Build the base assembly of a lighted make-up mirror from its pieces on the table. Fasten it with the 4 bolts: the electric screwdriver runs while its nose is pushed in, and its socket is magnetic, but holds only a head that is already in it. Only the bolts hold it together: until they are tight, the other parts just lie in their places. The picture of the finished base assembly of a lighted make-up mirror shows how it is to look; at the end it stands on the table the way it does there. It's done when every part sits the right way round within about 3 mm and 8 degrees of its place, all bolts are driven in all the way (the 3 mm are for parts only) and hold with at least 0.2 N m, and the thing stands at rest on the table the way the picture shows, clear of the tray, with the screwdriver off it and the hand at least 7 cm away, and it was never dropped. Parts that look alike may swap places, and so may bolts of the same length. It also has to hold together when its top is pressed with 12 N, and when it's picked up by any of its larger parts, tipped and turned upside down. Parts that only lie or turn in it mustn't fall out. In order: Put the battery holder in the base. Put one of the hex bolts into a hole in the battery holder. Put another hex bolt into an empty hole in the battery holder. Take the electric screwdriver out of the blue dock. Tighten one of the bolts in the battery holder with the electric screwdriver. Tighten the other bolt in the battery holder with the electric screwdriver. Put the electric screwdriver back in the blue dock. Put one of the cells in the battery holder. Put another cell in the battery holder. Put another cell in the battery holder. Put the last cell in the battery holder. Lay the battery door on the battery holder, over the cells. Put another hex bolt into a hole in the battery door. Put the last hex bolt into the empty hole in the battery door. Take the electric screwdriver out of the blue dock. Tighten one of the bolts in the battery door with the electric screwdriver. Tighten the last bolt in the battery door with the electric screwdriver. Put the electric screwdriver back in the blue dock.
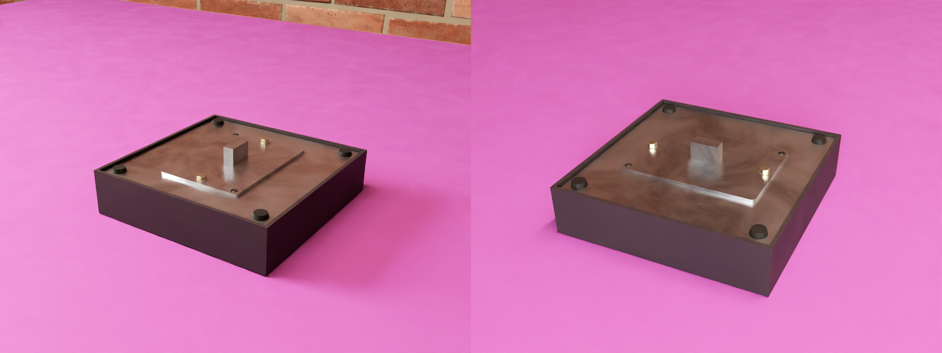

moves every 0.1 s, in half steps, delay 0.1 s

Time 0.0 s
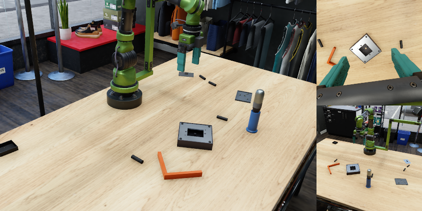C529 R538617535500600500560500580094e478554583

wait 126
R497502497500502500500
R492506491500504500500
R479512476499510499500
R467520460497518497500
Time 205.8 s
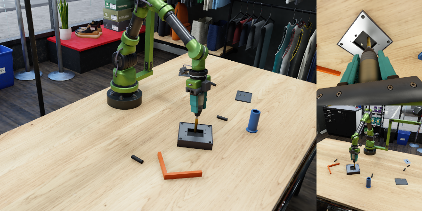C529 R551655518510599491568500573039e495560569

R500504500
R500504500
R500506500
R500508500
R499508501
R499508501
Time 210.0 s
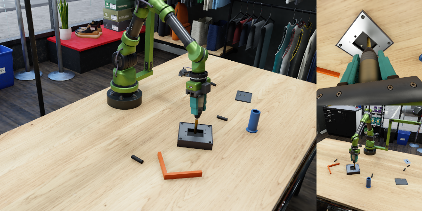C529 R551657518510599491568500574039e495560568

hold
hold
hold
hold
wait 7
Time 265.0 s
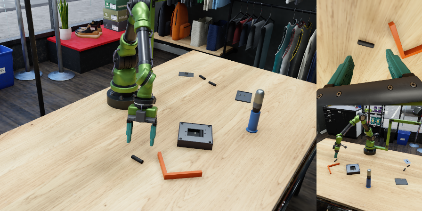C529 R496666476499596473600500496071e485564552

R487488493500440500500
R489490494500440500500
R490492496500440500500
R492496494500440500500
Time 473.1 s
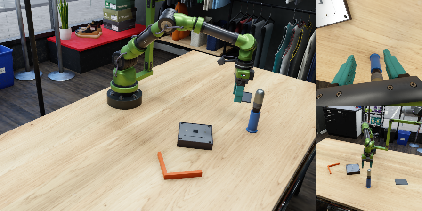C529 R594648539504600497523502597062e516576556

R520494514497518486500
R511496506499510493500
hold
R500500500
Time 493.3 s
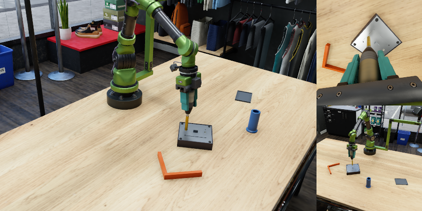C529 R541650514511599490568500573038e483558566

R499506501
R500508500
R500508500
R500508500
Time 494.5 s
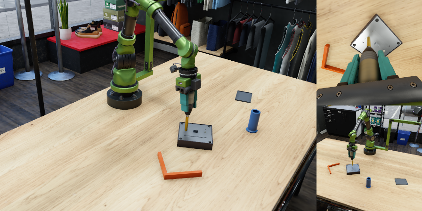C529 R541652514511599490568500573038e484558566

hold
R500508500
hold
hold
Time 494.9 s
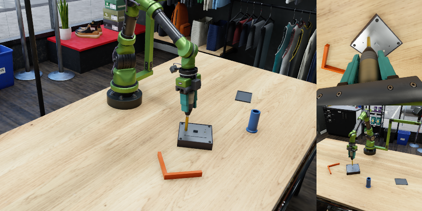C529 R541652514510599490568500573038e484558565

R499508501
hold
R499508501
hold
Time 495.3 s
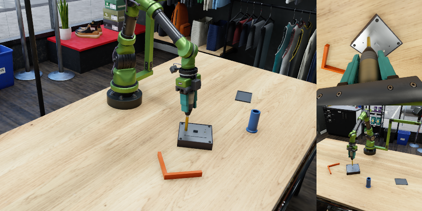C529 R541652514511599490568500573038e484558565

hold
hold
R500508500
hold
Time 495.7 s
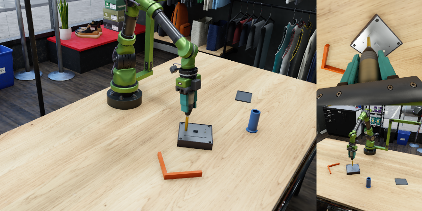C529 R541652514511599490568500573038e484558565

hold
hold
R500508500
hold
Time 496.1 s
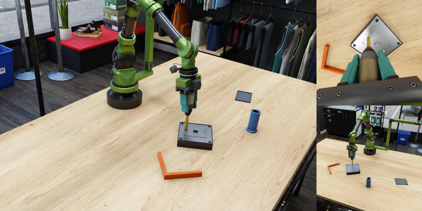C529 R541652514510599491568500573038e484559565

R499508501
R499510501
hold
hold
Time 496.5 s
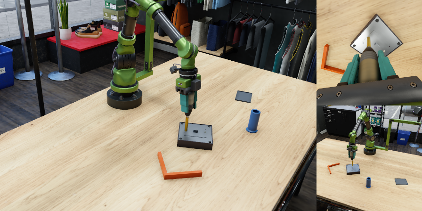C529 R541653514511599490568500573038e484559565

hold
hold
hold
hold
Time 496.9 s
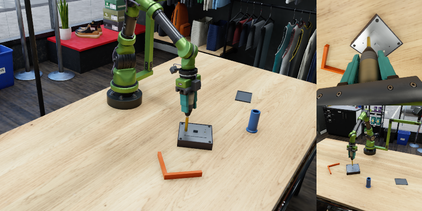C529 R541653514511599490568500573038e484559565

hold
hold
hold
hold
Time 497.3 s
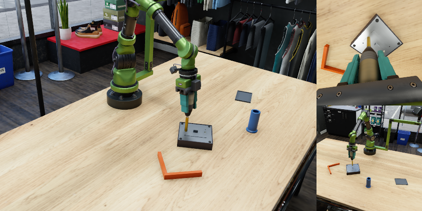C529 R541653514511599490568500573038e484559565

hold
hold
hold
hold
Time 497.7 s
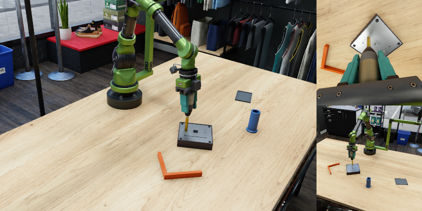C529 R541653514511599490568500573038e484559565

hold
hold
hold
hold
hold
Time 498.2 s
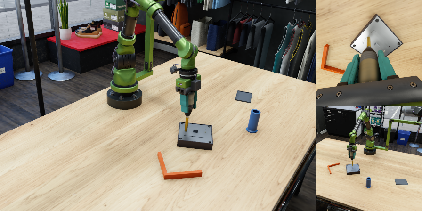C529 R541653514511599490568500573038e484559565

hold
hold
hold
hold
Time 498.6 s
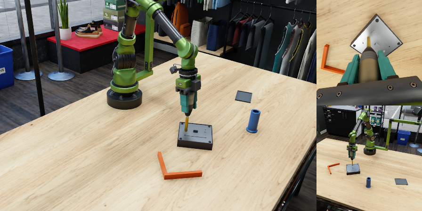C529 R541653514511599490568500573038e484559565

R500504500
R500502500
R499498501
R499492501
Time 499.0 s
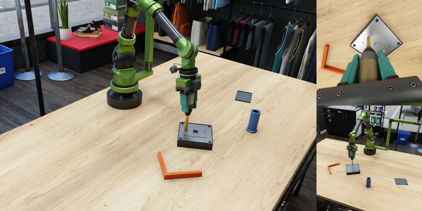C529 R541652514511599490568500573038e484558565

R500488500
R504480496
R513476490
R530478479
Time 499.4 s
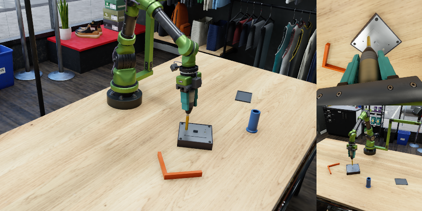C529 R542649513511599490568500573038e484558566

R546484469
R563490458
R573494454
R570496471
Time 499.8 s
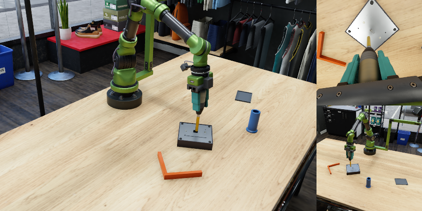C529 R555647505510599491568500573038e491564556

R557496495
R534496517
R512496533
R500498534500500500500
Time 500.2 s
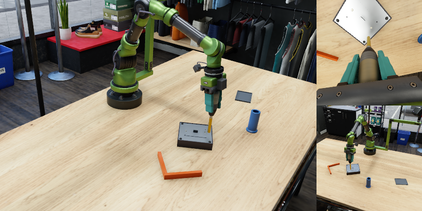C529 R563646507511599490568500573038e495566555

R495496524
R494498511
hold
hold
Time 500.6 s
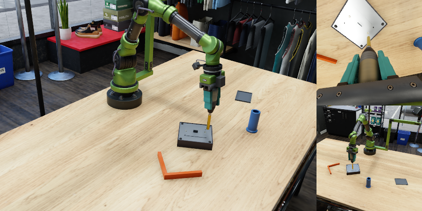C529 R562646511510599490568500573038e494564557

hold
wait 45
R497500503
R494504506
R491510508e490498498
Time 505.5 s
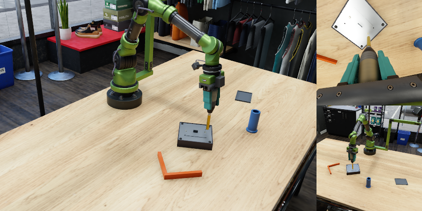C529 R561647511510599490568500573038e494564557

R490512510
R494512506
R497508503
R500506500
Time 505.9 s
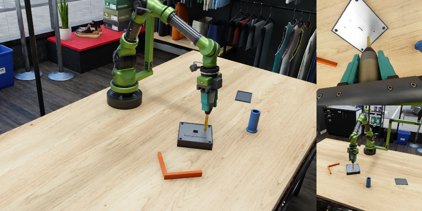C529 R560649512510599490569500573038e493564557

R500504500
R501504499
R501502499
R501502499
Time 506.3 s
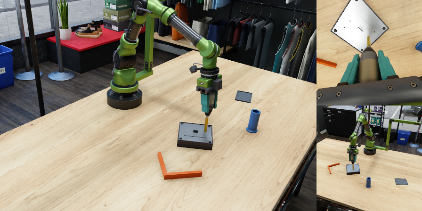C529 R560650512510599490568500573038e493564557

R500504500
hold
hold
hold
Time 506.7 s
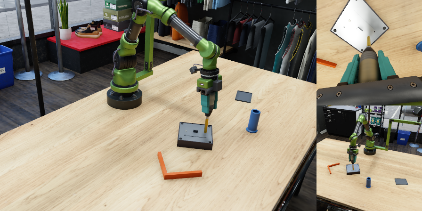C529 R560651512511599490568500573038e493564556

R500498500
R500496500
hold
R501494499
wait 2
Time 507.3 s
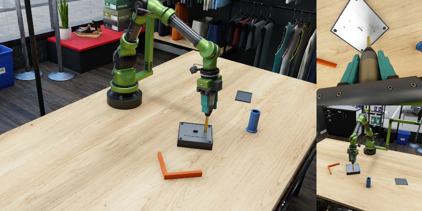C529 R560650512510599490569500573038e494564556

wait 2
R499500501
R499502501
R500504500
R500504500
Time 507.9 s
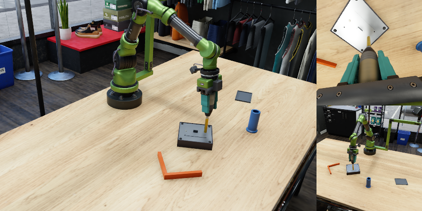C529 R560651512510599490568500573038e494564556

R500506500
hold
R497508500
R497510500
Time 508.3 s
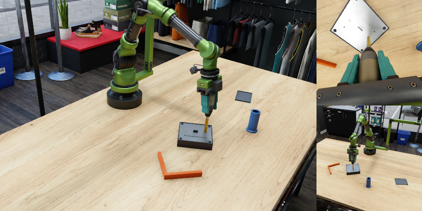C529 R560651512510599490568500573038e494564556

R500510500
R500510500
R500510500
hold
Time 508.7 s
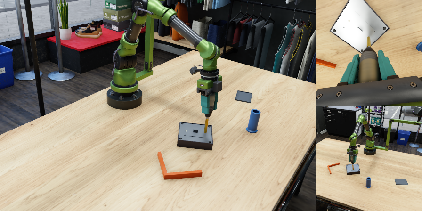C529 R560652512510599490568500573038e494565556

R500510500
hold
hold
hold
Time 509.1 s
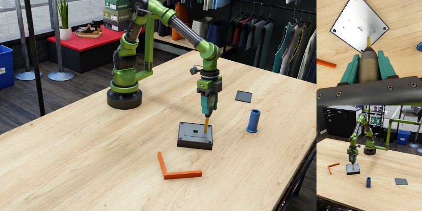C529 R560652512510599490568500573038e494565556

hold
hold
hold
hold
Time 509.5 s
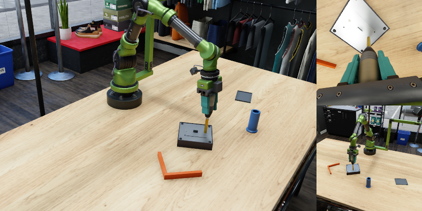C529 R560652512510599490568500573038e494565556

hold
hold
hold
hold
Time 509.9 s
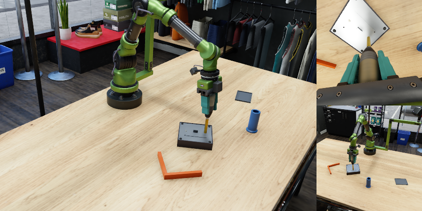C529 R560652512510599490568500573038e494565556

hold
R500510500
hold
hold
